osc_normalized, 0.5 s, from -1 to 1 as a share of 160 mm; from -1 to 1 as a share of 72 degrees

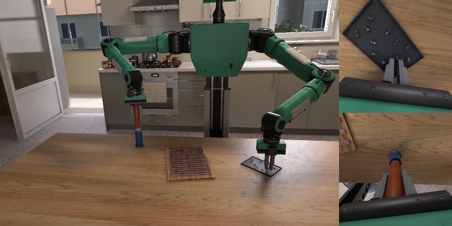R 408 -428 174, 0 0 -100, 21 -98 0, 30. L 608 215 21, 0 0 -100, 1 100 0, 8. Base. Camera 1617 -32 606, -93 -17 -32, -17 99 -4

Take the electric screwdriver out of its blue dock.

[-0.008, 0.002, 0.546, 0.000, 0.000, 0.000, 1.00, -0.004, -0.001, -0.040, 0.000, 0.000, 0.000, 0.84, 0.000, 0.000, 0.000]
